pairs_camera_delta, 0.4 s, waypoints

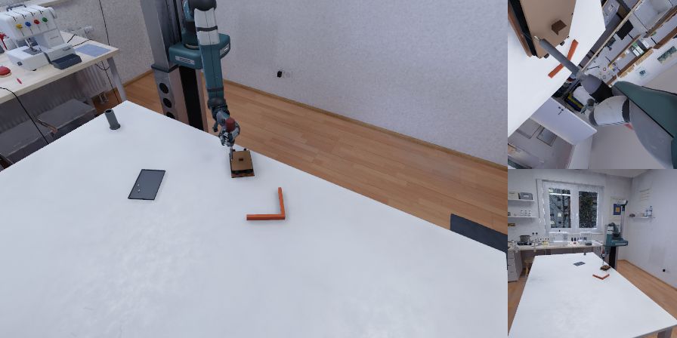R -114 -95 953, -34 68 -66, 94 20 -27, 0, tips 35 65 102, 20 40 65, 5 40 64. Base. Camera 780, 2 -70 -71

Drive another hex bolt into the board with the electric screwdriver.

position x=-1 y=+0 z=-1 rotation rx=+0.2 ry=+0.1 rz=-0.1 thumb thumb_x=+0 thumb_y=+1 thumb_z=+0 index index_x=+1 index_y=+9 index_z=-6 middle middle_x=+0 middle_y=+5 middle_z=-5 | base forward=+0 left=+0 turn_left=+0.0
